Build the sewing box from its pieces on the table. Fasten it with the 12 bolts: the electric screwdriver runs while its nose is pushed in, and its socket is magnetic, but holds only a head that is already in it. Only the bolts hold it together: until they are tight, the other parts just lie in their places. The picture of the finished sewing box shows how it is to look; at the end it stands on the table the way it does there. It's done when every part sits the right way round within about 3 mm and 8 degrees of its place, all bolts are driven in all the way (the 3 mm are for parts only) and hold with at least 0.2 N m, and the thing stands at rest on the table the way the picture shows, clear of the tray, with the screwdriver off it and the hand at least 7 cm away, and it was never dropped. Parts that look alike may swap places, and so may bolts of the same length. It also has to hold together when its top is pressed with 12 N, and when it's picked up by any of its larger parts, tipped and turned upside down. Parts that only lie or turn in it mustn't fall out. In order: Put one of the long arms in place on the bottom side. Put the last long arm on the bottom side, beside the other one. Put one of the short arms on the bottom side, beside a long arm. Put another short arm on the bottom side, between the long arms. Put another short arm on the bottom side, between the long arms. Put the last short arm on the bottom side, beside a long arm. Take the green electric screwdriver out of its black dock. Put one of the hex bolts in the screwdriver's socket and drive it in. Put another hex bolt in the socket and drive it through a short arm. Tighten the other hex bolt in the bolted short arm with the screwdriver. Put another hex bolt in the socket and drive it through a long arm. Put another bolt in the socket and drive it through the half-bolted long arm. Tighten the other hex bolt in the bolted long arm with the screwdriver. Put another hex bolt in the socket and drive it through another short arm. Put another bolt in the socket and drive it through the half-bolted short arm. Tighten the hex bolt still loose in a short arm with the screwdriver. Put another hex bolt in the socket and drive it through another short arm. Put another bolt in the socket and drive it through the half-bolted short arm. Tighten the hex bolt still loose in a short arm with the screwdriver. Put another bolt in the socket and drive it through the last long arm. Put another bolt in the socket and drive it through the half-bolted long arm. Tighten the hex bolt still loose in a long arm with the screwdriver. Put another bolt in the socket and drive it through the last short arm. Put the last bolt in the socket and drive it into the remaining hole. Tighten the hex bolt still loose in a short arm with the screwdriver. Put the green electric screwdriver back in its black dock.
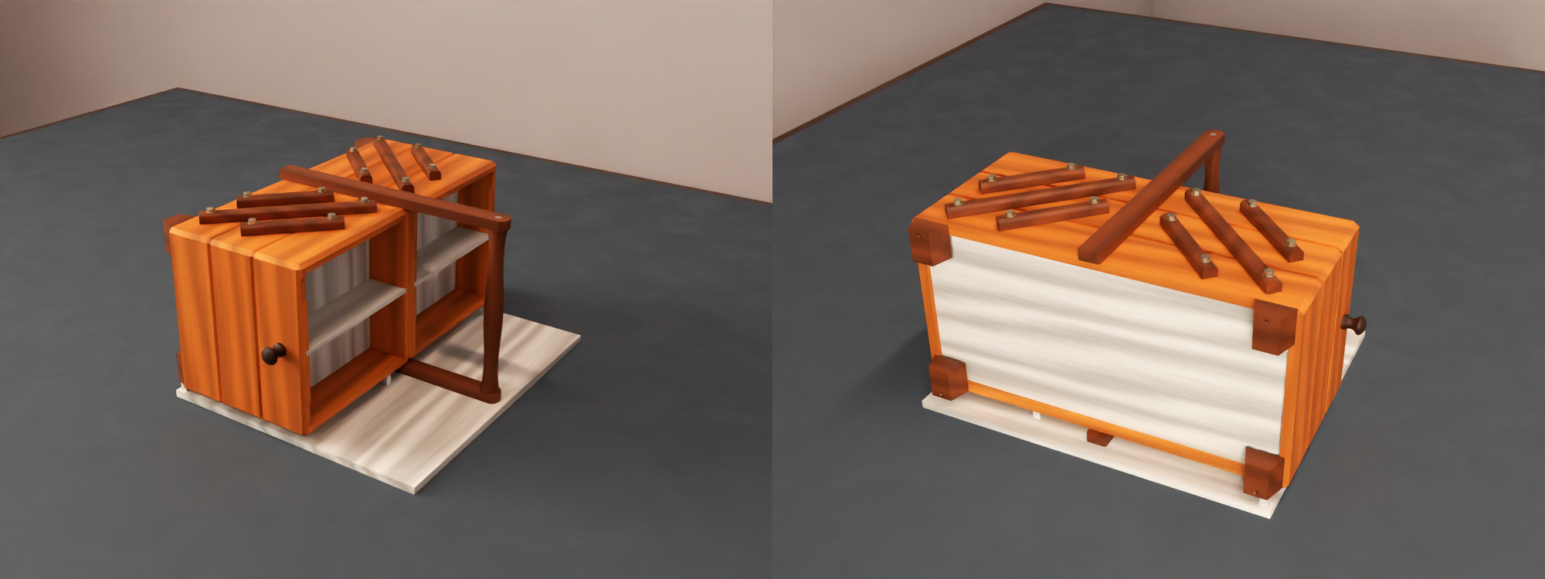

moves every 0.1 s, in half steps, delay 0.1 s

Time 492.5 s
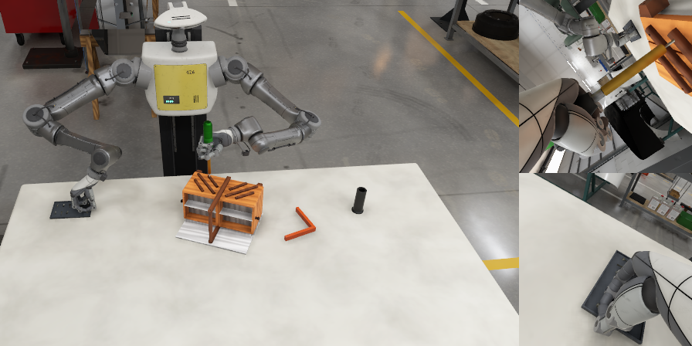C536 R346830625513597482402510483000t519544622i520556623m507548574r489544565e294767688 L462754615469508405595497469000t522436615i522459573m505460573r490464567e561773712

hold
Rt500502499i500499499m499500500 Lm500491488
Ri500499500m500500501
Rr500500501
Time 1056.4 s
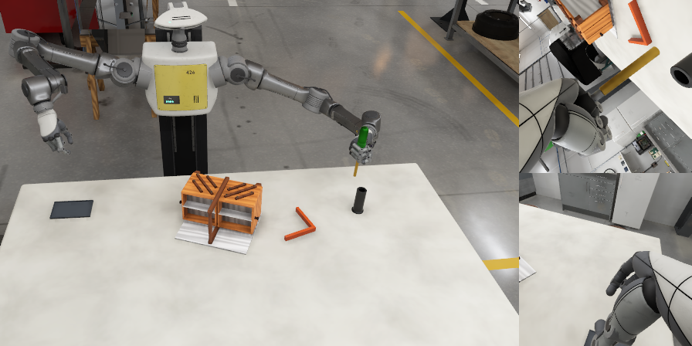C536 R344758624540591514506512401024t515523622i517579623m507547580r489544571e280702723 L618766633530510405595492529000t523435615i522458571m506460572r490461564e576770758

L520500443
L517506449
L510520465
L503536484
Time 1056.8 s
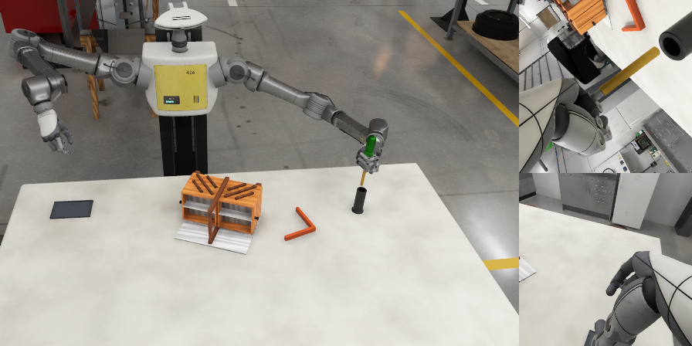C536 R344758624540591514506512401024t515523622i517579623m507547580r489544571e280702723 L623769622530510405595492529000t523435615i522458571m506460572r490461564e575769743

L500548496
L500552502
L496554502
L496552500
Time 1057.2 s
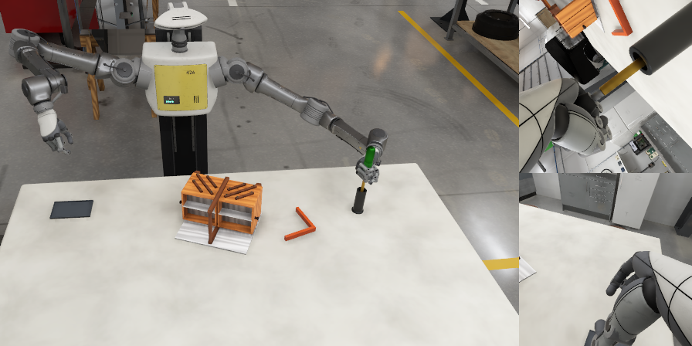C536 R344758624540591514506512401024t515523622i517579623m507547580r489544571e280702723 L623782621530510405595492529000t523435615i522458571m506460572r490461564e572774741

L496546500
L498536502
L498530504
L498524504m501490492
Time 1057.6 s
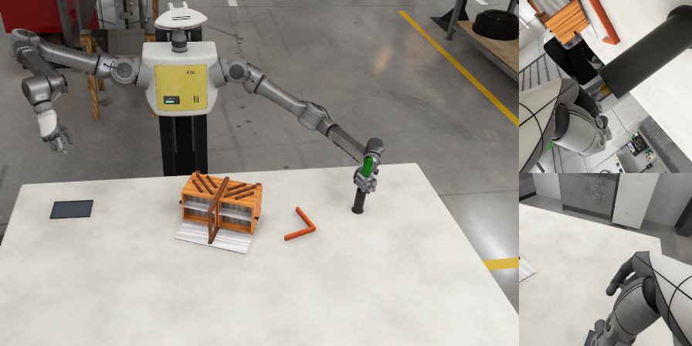C536 R344758624540591514506512401024t515523622i517579623m507547580r489544571e280702723 L623791621530510405595492529000t523435615i522458571m506460572r490461564e570778739

L498522502
L498518502
L498512502m500490492
L498508502
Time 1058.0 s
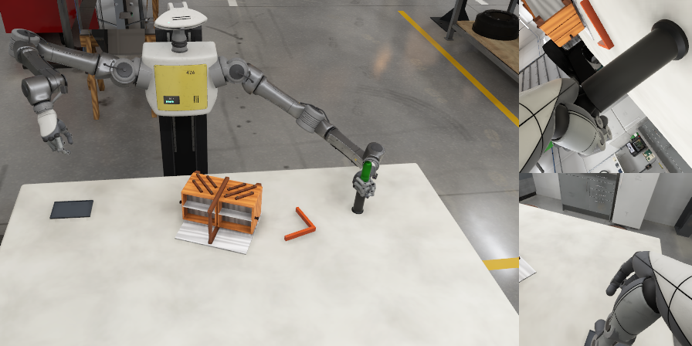C536 R344758624540591514506512401024t515523622i517579623m507547580r489544571e280702723 L623794621530510405595492530000t523435615i522458571m506460572r490461564e569780737

hold
hold
L498508502
hold
Lm499490492
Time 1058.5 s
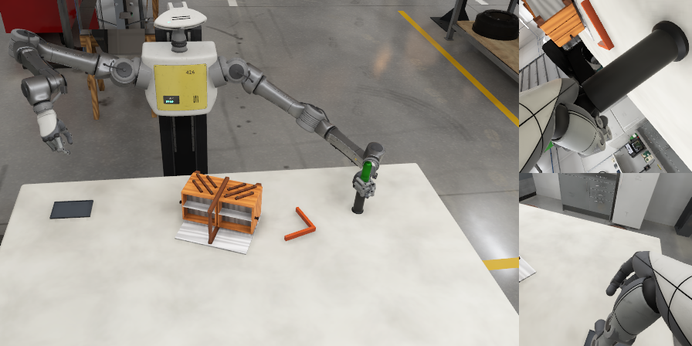C536 R344758624540591514507512401024t515523622i517579623m507547580r489544571e280702723 L623795621530511405595492529000t523435615i522458571m506460572r489461564e569779737

L498508502498500498500t501495497i500500502m500497498r500499500
Lt498506507i500506521m500499509r500500503
Lt493531520i501486553m500486540r499499528
L500508502t489554520i503448564m500452559r497470559
Lt490557509i504428549m501431551r497441562
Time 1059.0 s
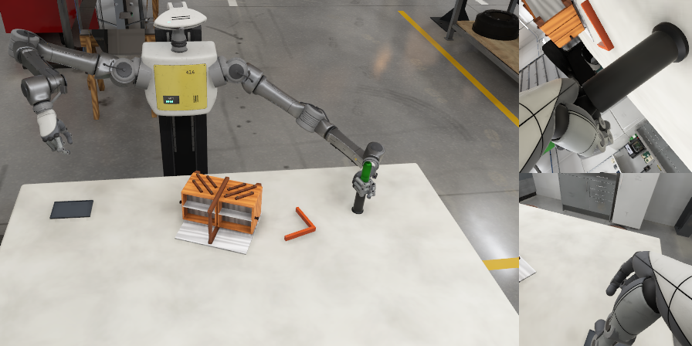C536 R344758624540591514506512401024t515523622i517579623m507547580r489544571e280702723 L622796621530511405595492529001t516465634i522448622m505448612r489461595e569780737

Lt493542500i502442513m501448524r500433538
Lt496525496i500474497
Li500492498m500488499
Lr501488498
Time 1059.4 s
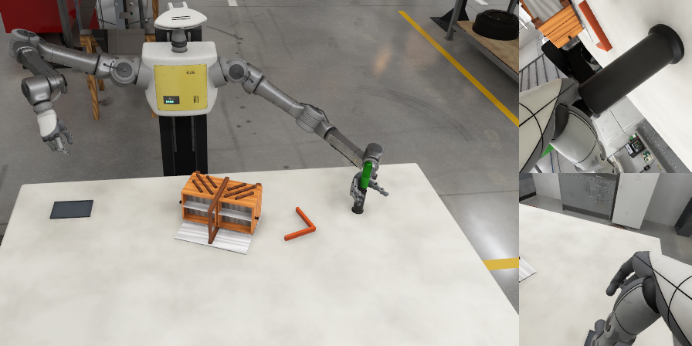C536 R344758624540591514506512401024t515523622i517579623m507547580r489544571e280702723 L623796621530511405595491529101t509509633i525389635m507395636r489395633e568780737

Li500499500
hold
hold
L500498504
